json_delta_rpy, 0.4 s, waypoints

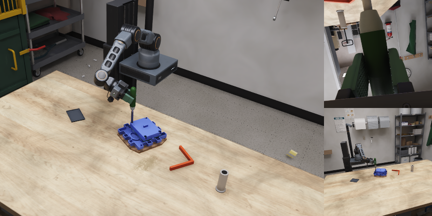R 302 -543 975, 88 23 -42, -25 97 0, 30. Base. Camera 1179 -1848 1964, -39 74 -55, 85 51 8

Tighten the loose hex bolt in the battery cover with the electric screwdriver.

{"arm": {"position": {"x": 0.1, "y": -0.1, "z": -9.0}, "rotation": {"roll": 0.0, "pitch": -0.1, "yaw": 0.0}, "grip": 0.00}}
